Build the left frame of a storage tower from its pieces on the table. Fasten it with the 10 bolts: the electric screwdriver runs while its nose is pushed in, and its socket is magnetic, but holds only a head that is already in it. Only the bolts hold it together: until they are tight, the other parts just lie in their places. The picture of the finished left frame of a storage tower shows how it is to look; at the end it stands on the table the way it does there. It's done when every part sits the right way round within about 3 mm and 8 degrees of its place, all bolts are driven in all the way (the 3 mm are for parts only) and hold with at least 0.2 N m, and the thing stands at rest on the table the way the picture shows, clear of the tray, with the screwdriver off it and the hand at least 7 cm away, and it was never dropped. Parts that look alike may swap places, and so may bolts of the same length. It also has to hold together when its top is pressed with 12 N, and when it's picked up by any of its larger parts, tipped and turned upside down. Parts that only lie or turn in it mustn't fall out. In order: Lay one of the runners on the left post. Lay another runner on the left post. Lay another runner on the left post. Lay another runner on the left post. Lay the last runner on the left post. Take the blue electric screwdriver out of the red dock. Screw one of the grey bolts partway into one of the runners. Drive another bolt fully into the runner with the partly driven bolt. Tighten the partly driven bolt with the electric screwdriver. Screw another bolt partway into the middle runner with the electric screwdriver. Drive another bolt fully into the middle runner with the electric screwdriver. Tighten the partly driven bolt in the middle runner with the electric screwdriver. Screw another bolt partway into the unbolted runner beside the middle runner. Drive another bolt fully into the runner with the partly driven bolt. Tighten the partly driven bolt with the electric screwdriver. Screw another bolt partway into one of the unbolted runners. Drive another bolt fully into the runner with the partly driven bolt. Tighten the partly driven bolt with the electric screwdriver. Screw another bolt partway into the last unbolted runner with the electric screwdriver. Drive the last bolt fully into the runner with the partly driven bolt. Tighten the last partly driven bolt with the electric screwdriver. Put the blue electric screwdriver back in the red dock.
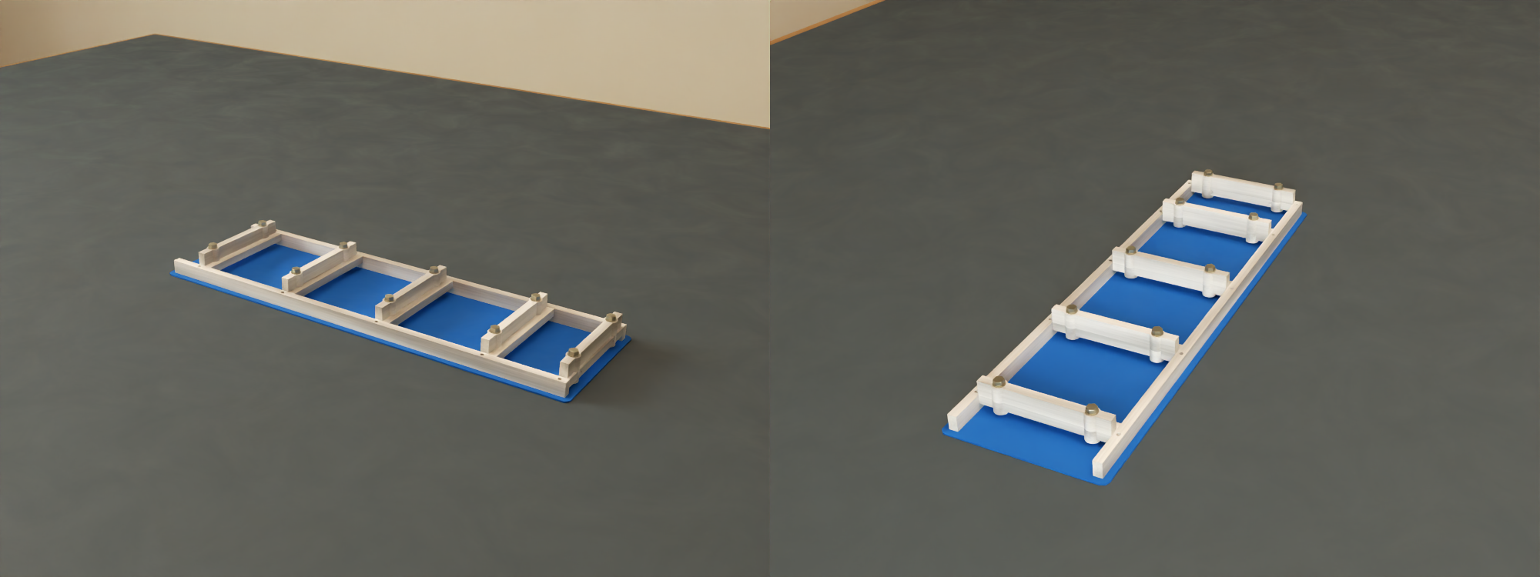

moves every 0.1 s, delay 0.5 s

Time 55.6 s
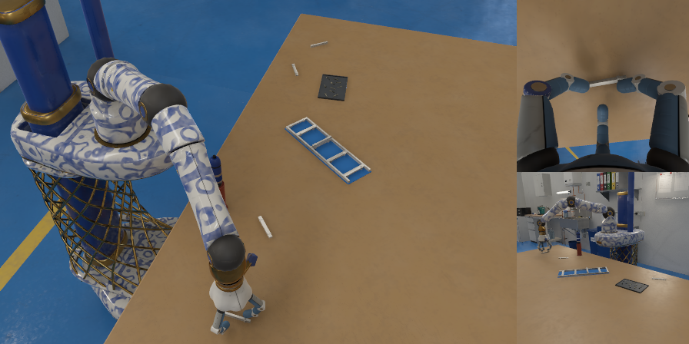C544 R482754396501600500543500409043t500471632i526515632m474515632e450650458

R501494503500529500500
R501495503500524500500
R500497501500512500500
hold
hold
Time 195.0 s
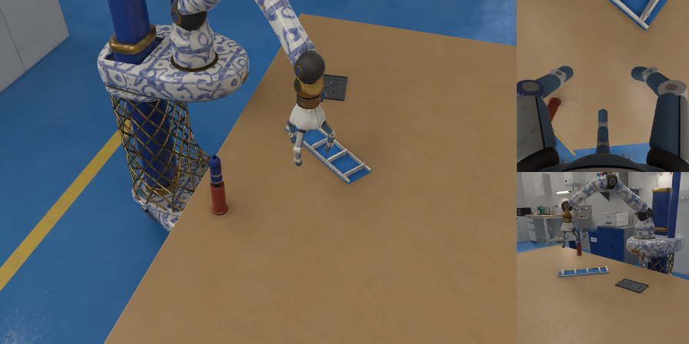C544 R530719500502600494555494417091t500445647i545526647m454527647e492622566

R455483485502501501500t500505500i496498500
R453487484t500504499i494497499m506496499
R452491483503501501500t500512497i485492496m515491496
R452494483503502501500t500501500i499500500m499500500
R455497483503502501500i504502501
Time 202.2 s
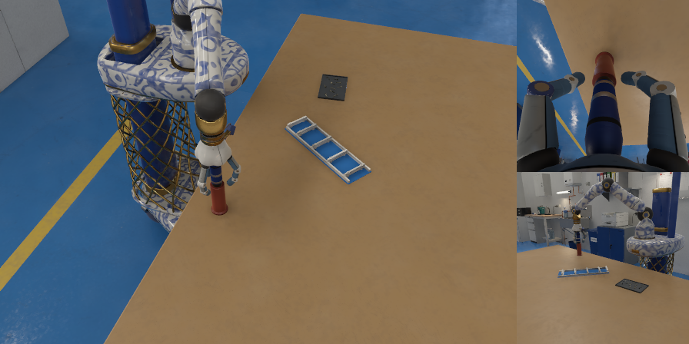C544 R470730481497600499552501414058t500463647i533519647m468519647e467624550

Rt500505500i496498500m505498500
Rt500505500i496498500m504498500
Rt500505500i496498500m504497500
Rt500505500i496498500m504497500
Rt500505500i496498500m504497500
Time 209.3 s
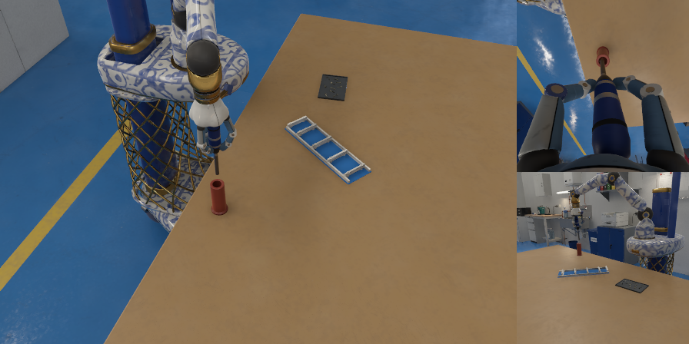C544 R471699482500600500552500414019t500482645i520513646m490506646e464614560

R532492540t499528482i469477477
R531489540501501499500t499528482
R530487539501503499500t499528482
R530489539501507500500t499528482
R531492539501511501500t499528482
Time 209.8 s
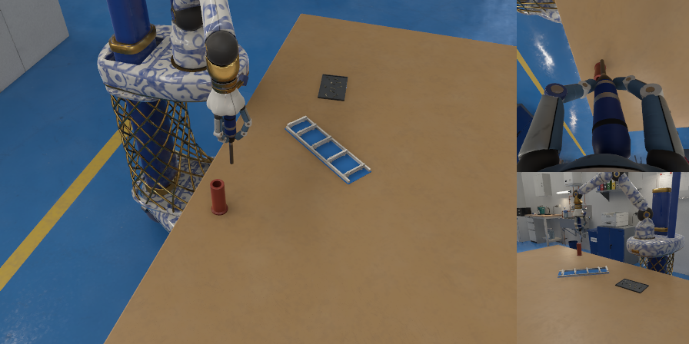C544 R482700495500600500552500414019t500482645i520513646m490506646e467607569

R530495539500516501500t499528482
R530497540500521500500t499528482
R530499542500523500500t499528482
R531499543500524500500t499528482
R532499543499525500500t499528482i470477477
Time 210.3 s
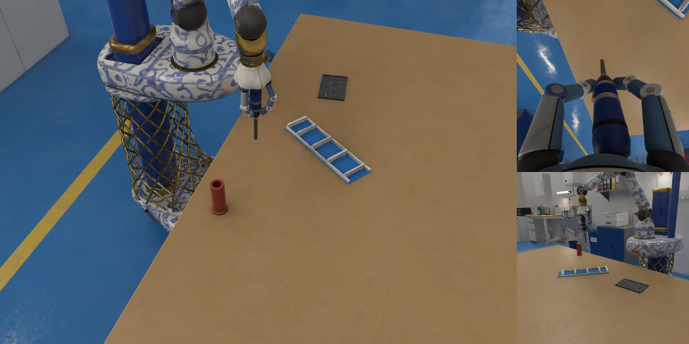C544 R498696516500600500547500412019t500482644i520513646m490505645e468600584

R532499543499525500500t499528482
R532499543500524500500t499528482
R531498543500524500500t499528482
R531498542499525500500t499528482
R532499542499525500500t499528482
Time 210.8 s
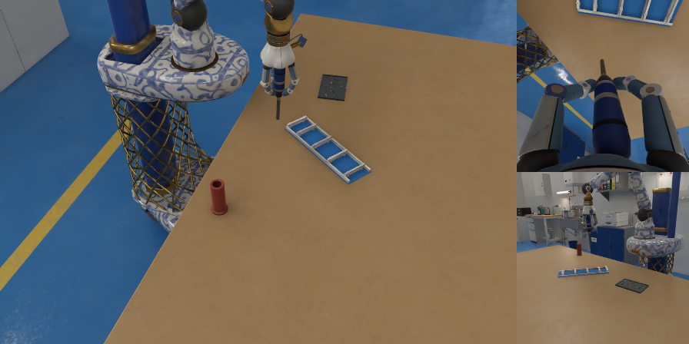C544 R515695537499600499513499401019t500482644i520513646m490505645e470597594

R533501541499524500500t499529482
R532502541499524500500t499529482
R532504540499521499500t499529482
R531507539499517499500t499529482
R529515537499511499500t499529482
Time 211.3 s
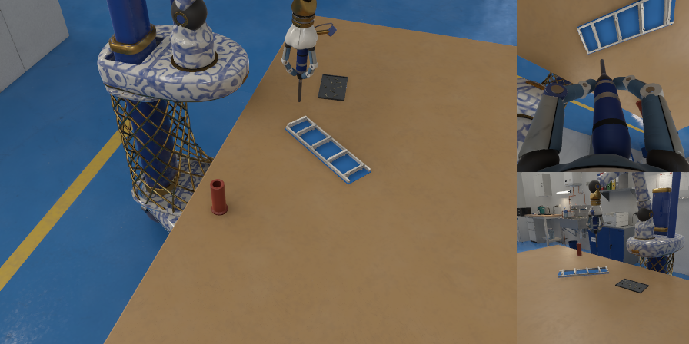C544 R532694558497600498469497405019t500482644i520513646m490505645e473597601

R527522535500506499500t499529482
R526526533t499529482i470476478
R524527531t499529482
R522525529500500500500t499529482m531480470
R518521527t499529481
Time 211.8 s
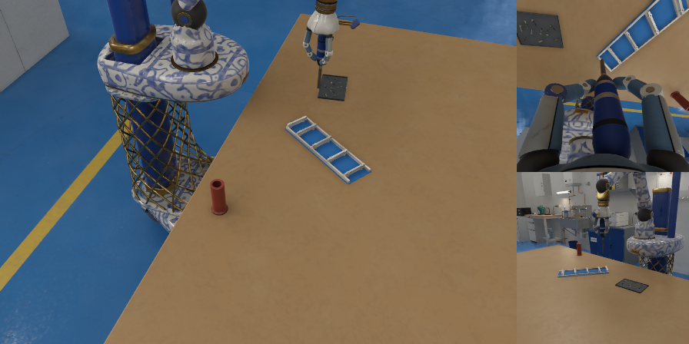C544 R549696579495600497435494424019t500482645i520513646m490505645e483600606

R515515521500500499500t499529481
R512510516t499529481
R508507511t499529481
R506504508t499529481
R504502506t499529481
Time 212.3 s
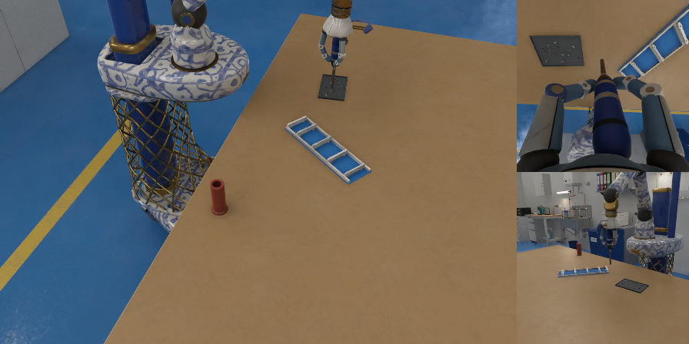C544 R563710596494600497431494428019t500482645i521512646m490505645e497607611

R503501505t499529481
Rt499529481
Rt499529481
Rt499529481
Rt499529481
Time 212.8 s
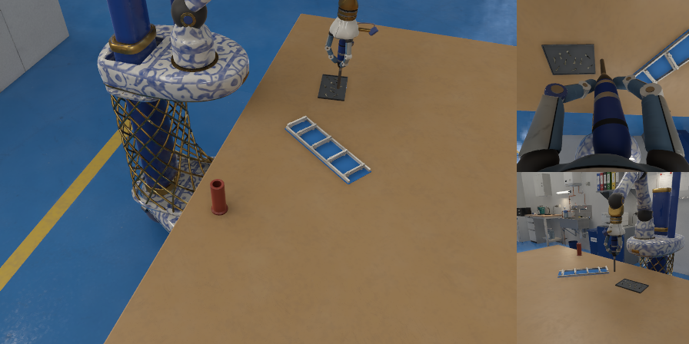C544 R569715603495600497431494428019t500482644i521512646m491505645e503612614

Rt499529481
Rt499529481
Rt499529481
Rt499529481
Rt499529481
Rt499529481
Rt499529481
Rt499529481
Rt499529481
Rt499529481
Rt499529481
Rt499529481
Rt499529481
Rt499529481
Rt499529481
Rt499529481i470477478
Rt499529481
Rt499529481
Rt499529481m530480471
Rt499529481
Rt499529481
Rt499529481
Rt499529481
Rt499529481
Rt499529481
Rt499529481
Rt499529481
Rt499529481
Rt499529481
Rt499529481
Rt499529481
Rt499529481
Rt499529481
Rt499529481
Rt499529481
Rt499529481
Rt499529481
Rt499529481i471476479
Rt499529480
Rt499529481
Rt499529481
Rt499528481
Rt499528481
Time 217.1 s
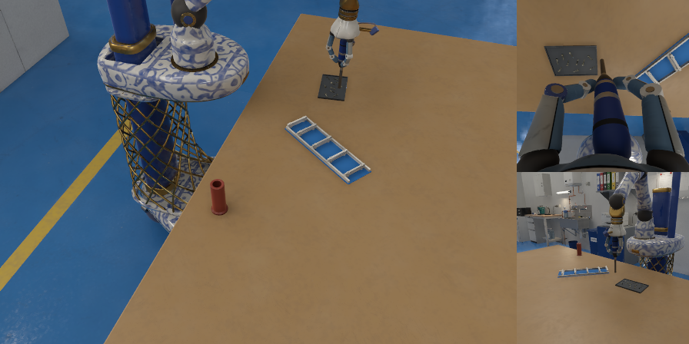C544 R570716605495600497431494428019t500482644i521512646m491505645e503612614

Rt499529481
Rt499529481
Rt499528481
Rt499528481
Rt499528481
Rt499529481
Rt499529481
Rt499528481
Rt499528481 B500503500
Rt499528481 B502510500
Rt499529481 B504519500
Rt499529481 B505529500
Rt499528481 B506538500
Rt499528481 B507545500
Rt499528481 B509550500
Rt499529481 B510555500
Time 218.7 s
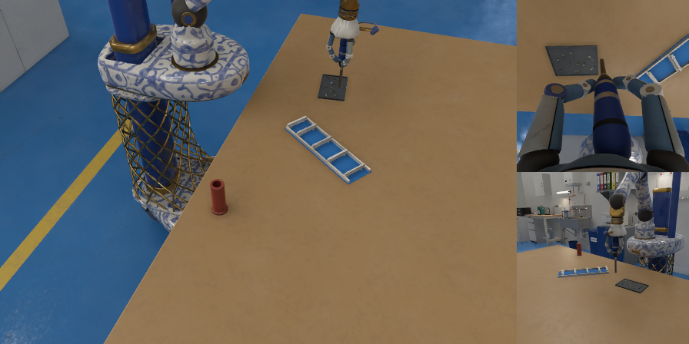C544 R570716605495600497431495428019t500482644i521512646m491505645e504612616

Rt499529481 B510557501
Rt499528481 B509557501
Rt499528481 B509555500
Rt499528481 B509552500
Rt499529481 B508546500
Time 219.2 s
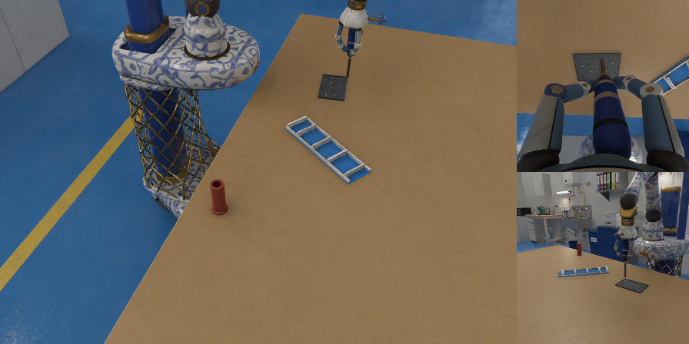C544 R580716621495600497431494428019t500482644i521512646m491505645e514612633

Rt499529481 B507539500
Rt499528481 B505530500
Rt499528481 B504521500
Rt499528481 B502510500
Rt499529481
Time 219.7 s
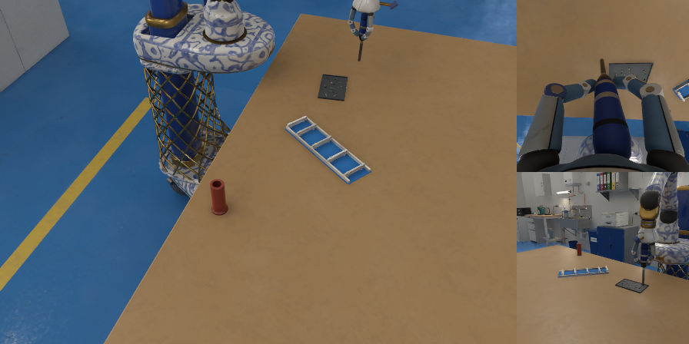C544 R594716647495600497431494428019t500482644i521512646m491505645e529612659

Rt499529481
Rt499528481
Rt499528481
Rt499529482i471477479m529480472
Rt499529481
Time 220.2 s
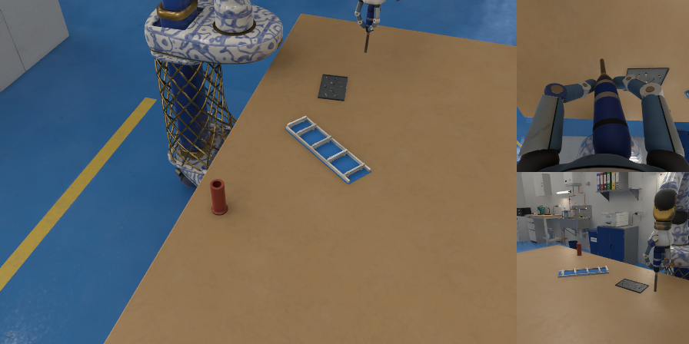C544 R603716662495600497431494428019t500482644i521512646m491505645e536612671

Rt499529481
Rt499528481
Rt499529481
Rt499529481
Rt499529482
